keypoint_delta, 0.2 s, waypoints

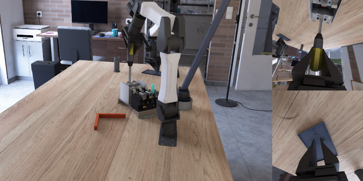R 168 512 1917, 6 100 -6, -69 0 -73, 17. L -14 275 1341, -27 81 51, -89 -1 -46, 30. Camera 1302, 1 33 94, 100 -3 0

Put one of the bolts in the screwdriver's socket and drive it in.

R500500500497500496503500503 L500500499509499506491499497
